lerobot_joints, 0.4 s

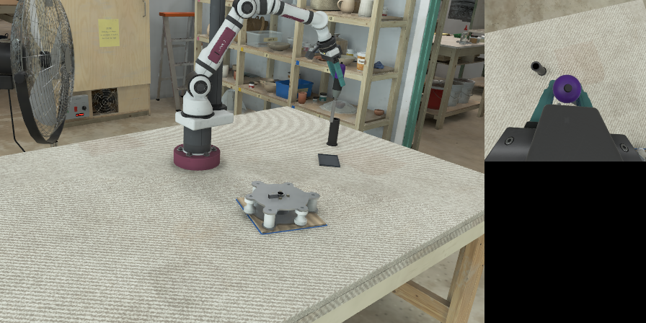R joints -66 24 80 -15 58 -19, 213 494 1056, 17 42 -89, 94 -35 2, 34. Camera 1332 -920 1419, -70 60 -37, 63 77 6
{"j1.pos": -66.3, "j2.pos": 24.2, "j3.pos": 79.9, "j4.pos": -14.9, "j5.pos": 57.7, "j6.pos": -19.1, "grip.pos": 43}

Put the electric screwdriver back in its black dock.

{"j1.pos": -76.1, "j2.pos": 34.7, "j3.pos": 63.0, "j4.pos": -21.3, "j5.pos": 62.5, "j6.pos": -8.7, "grip.pos": 25}
